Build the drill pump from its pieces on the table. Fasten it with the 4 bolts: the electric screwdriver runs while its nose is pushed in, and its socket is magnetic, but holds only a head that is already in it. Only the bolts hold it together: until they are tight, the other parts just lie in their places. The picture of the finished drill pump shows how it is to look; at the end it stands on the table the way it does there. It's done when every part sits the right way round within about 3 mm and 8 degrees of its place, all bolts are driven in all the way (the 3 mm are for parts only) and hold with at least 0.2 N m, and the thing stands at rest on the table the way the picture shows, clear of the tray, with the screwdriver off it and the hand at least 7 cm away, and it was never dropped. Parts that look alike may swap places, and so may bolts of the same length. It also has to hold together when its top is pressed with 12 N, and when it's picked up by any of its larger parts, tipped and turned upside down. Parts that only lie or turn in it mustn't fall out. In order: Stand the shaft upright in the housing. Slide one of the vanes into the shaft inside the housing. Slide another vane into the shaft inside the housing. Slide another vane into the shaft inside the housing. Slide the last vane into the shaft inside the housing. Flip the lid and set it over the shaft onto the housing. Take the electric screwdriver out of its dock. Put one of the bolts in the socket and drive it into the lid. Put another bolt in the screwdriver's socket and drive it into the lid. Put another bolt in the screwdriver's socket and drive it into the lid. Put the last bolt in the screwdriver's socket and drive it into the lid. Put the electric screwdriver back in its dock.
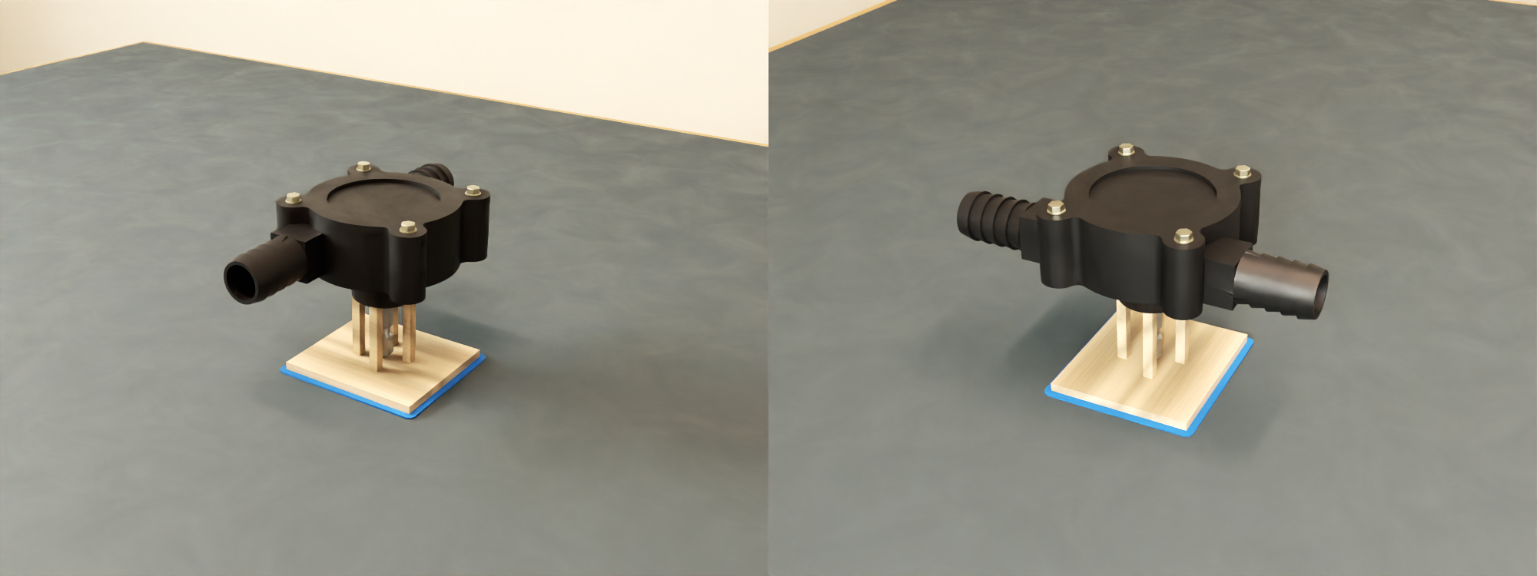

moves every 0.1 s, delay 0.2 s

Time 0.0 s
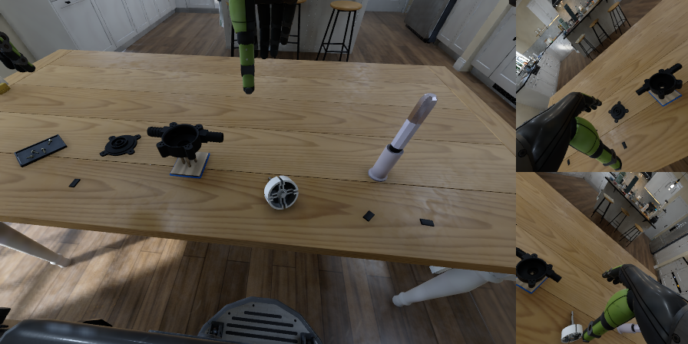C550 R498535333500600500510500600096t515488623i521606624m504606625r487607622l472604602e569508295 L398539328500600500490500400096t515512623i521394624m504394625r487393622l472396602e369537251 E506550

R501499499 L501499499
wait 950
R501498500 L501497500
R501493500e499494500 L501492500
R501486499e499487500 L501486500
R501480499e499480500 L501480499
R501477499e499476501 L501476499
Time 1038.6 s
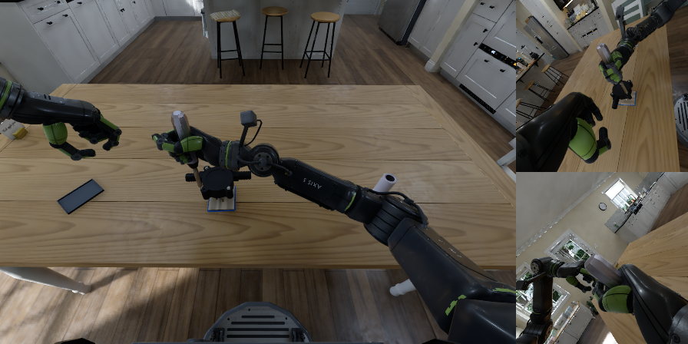C550 R448574324413498450450494587000t535565602i520541566m505539566r491534562l478533559e569598300 L419576326501600495424498435004t517467607i518438608m506457574r490460566l479461560e370564258 E500550

hold
hold
hold
hold
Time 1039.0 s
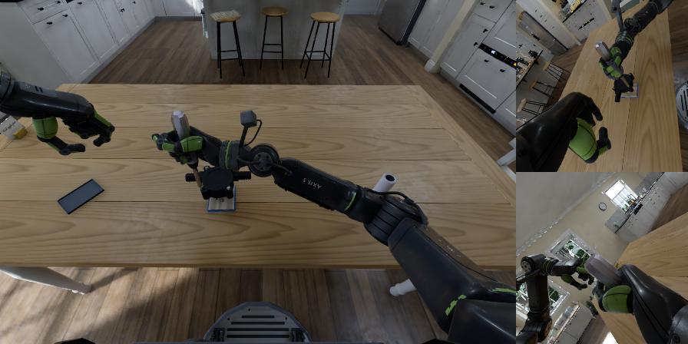C550 R448574324413498450450494587000t535565602i520541566m505539566r490534562l478533559e569598300 L417573326493600498424493435004t517467607i518438608m506457574r490460566l479461560e370563258 E500550

hold
hold
hold
hold
Ri501504489
Rr499511493
Rt499503499
hold
hold
Rm501506489
hold
hold
Ri500505490
Rm500506489
hold
hold
hold
hold
Rt500503497m499506489
hold
hold
hold
Ri501505490
hold
Rt499503499
hold
hold
Rm500506489
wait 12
Rm501506489
hold
hold
hold
hold
Rm500506489
hold
hold
Rt499503497
Rm499506489
hold
hold
hold
Rt499502499
hold
hold
hold
hold
hold
Rt499502499m500506489
hold
hold
R502500501501500498500
R503502502500500497500
R503502501
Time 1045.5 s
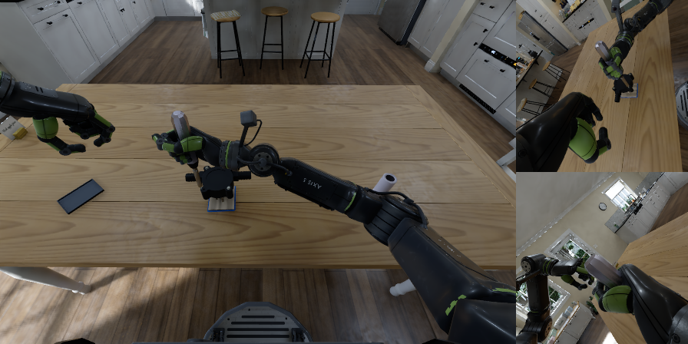C550 R448575325413499450450494587000t534565602i520541566m505539566r491534562l478533559e570598300 L417573326494600498424493435004t517467607i518438608m506457574r490460566l479461560e371563258 E500550

R501502500
R501501499
hold
R501499499
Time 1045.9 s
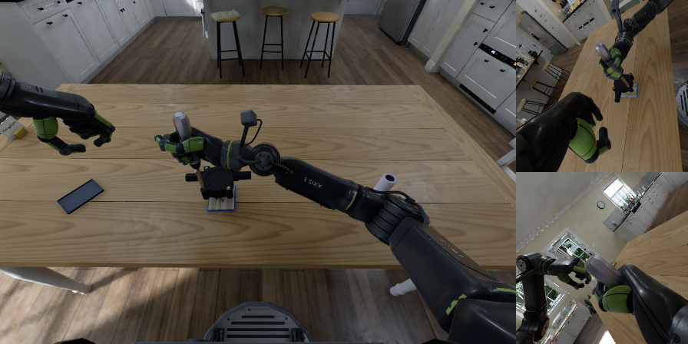C550 R448576325413500450450496587000t534565602i520541566m505539566r491534562l478533559e570598300 L417573326494600498424493435004t517467607i518438608m506457574r490460566l479461560e370563258 E500550

R501500499
Rm501506489
R501500499
R500500499t500502499
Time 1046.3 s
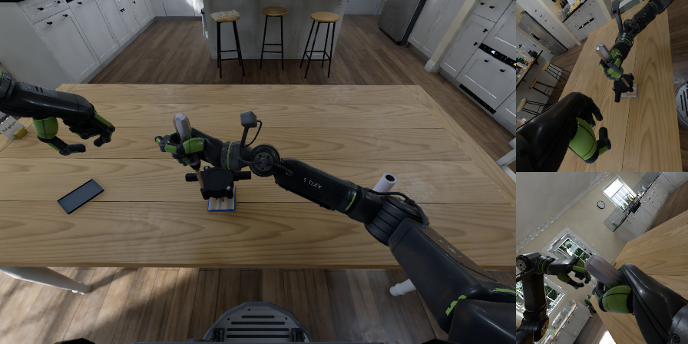C550 R448577325413500450450496587000t534565602i520541566m506539566r491534562l478533559e570598300 L417573326494600498424493435004t517467607i518438608m506457574r490460566l479461560e370563258 E500550

hold
R501500497
R502500497m500506489
R503500498
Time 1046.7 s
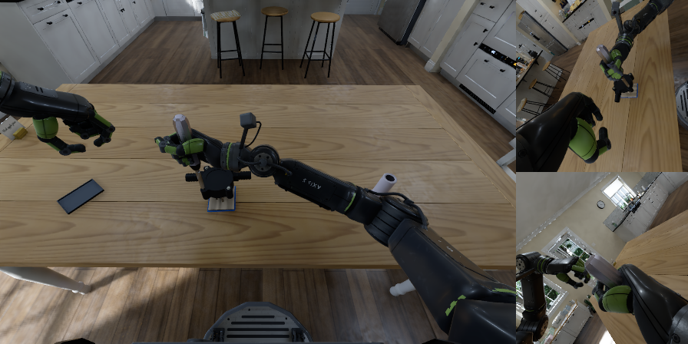C550 R448577325413500450450496587000t535565602i520541566m506539566r491534562l478533559e570598299 L417573326494600498424493435004t517467607i518438608m506457574r490460566l479461560e370563258 E500550

R503499500
R501499501
R499499502t499503499m499506489l500507491
R498499500
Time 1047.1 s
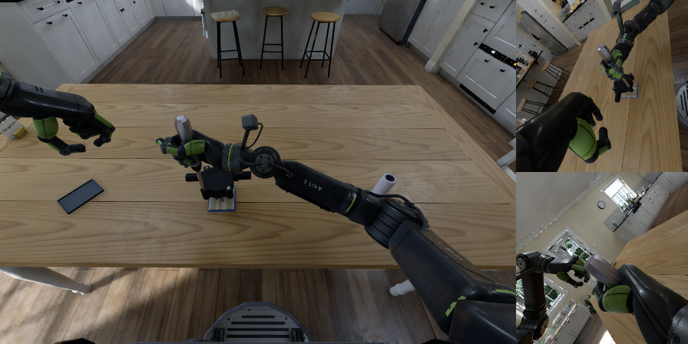C550 R448578325413500450450495587000t535565602i520541566m506539566r491534562l478533559e570599299 L417573326494600498424494435004t517467607i518438608m506457574r490460566l479461560e371563258 E500550

R498499498i501505491
R500500496
R503499496t499503498l500508492
R504499498
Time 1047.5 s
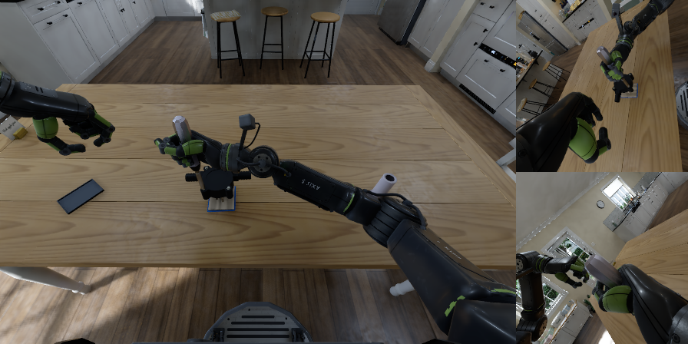C550 R447578325413501450450496587000t535565603i521541566m505539566r491534562l477532558e569599299 L417573326493600498424493435004t517467607i518438608m506457574r490460566l479461560e370563258 E500550

R504500500
R502500501t499503497
R500500501
R500500500
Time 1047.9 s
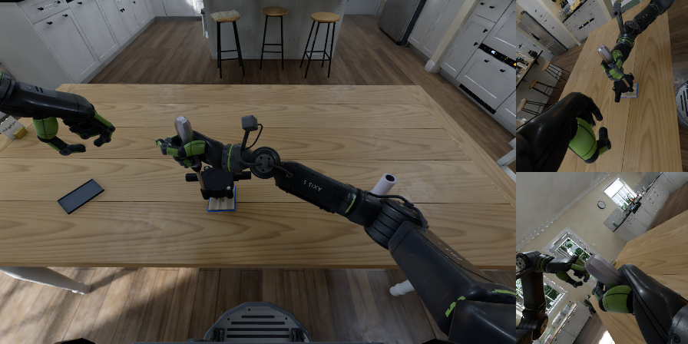C550 R448578325413500450450495587000t535565602i521541566m505539566r491534562l477532558e570600299 L417573326494600498424494435004t517467607i518438608m506457574r490460566l479461560e370563258 E500550

Ri500505490m500506489
R501499499l501508492
hold
hold
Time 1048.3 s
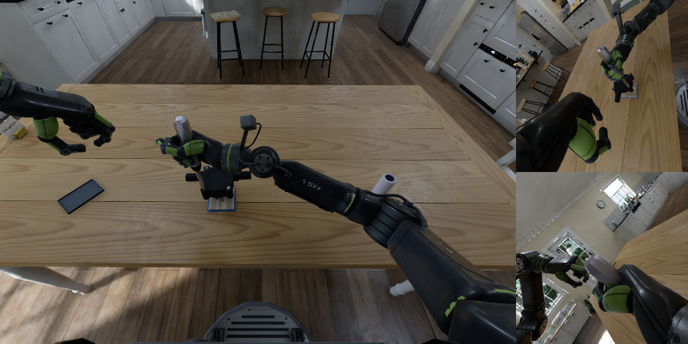C550 R448578325413501450450496587000t534566601i520541566m505539566r491534562l477533558e569599299 L417573326493600498424493435004t517467607i518438608m506457574r490460566l479461560e370563258 E500550

hold
Rt499502499
hold
Re490515490
hold
Ri501505490
R501501499t500502499
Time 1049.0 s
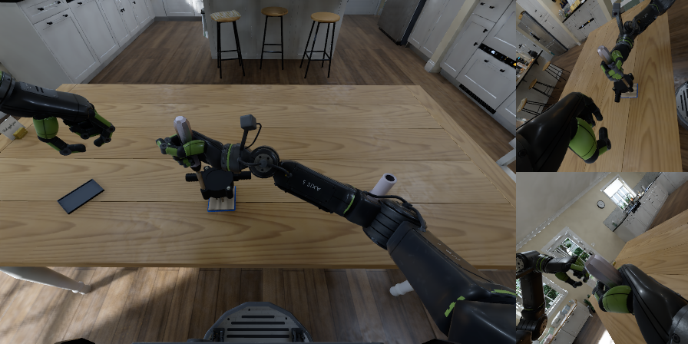C550 R448578325413500450450496587000t534565602i520541566m505539566r491534562l478533559e567603296 L417573326494600498424494435004t517467607i518438608m506457574r490460566l479461560e370563258 E500550

R501502499m501505489
R501502499
hold
R501502499
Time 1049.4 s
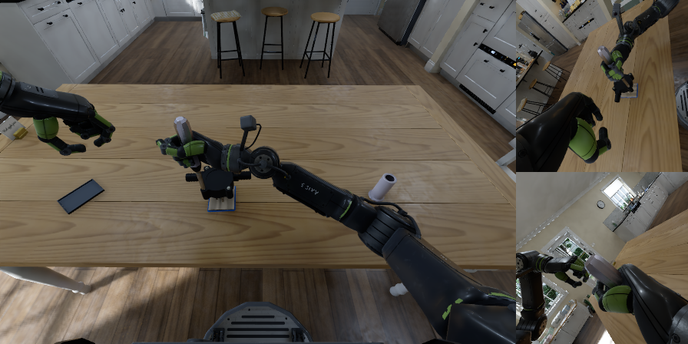C550 R448579325413501450450496587000t535565602i520541566m506539566r491534562l478533559e567603297 L417573326493600498424493435004t517467607i518438608m506457574r490460566l479461560e370563259 E500550

hold
R501502499m500505489
R501503499
hold
Rm499505489
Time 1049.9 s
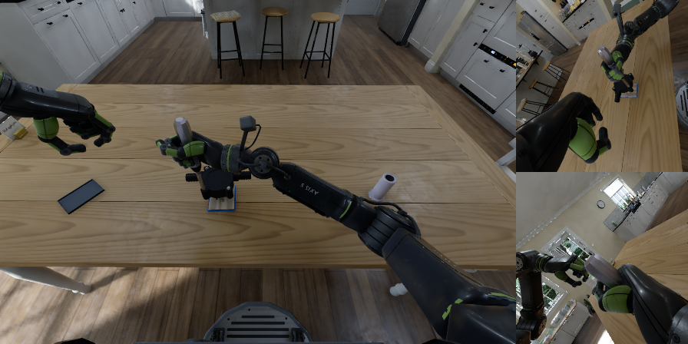C550 R448579325413501450450496587000t535565602i520541566m506539566r491534562l478533559e567603297 L417573326494600498424493435004t517467607i518438608m506457574r490460566l479461560e370563259 E500550

hold
R502502500
hold
hold
